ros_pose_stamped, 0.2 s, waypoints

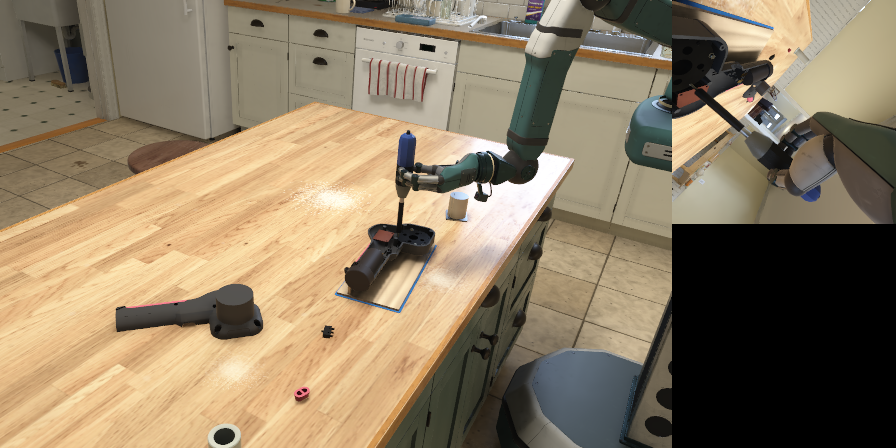R 516 406 192, 99 14 2, -14 99 0, 26, tips 15 29 123, 23 70 125, 7 71 124. Base. Camera 85 1429 653, 44 -76 -47, -85 -52 4
pose: {position: {x: 0.5159, y: 0.4057, z: 0.1924}, orientation: {x: -0.049, y: 0.699, z: 0.048, w: 0.712}}
gripper: {position: 0.0264}
thumb: {thumb_x: 0.0153, thumb_y: 0.0291, thumb_z: 0.1233}
index: {index_x: 0.0233, index_y: 0.0701, index_z: 0.1250}
middle: {middle_x: 0.0068, middle_y: 0.0708, middle_z: 0.1243}
base: {forward: 0.0000, left: 0.0000, turn_left: 0.000}

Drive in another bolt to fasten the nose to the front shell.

pose: {position: {x: 0.5153, y: 0.4056, z: 0.1930}, orientation: {x: -0.047, y: 0.699, z: 0.046, w: 0.712}}
gripper: {position: 0.0119}
thumb: {thumb_x: 0.0170, thumb_y: 0.0551, thumb_z: 0.1138}
index: {index_x: 0.0216, index_y: 0.0552, index_z: 0.1210}
middle: {middle_x: 0.0056, middle_y: 0.0602, middle_z: 0.1207}
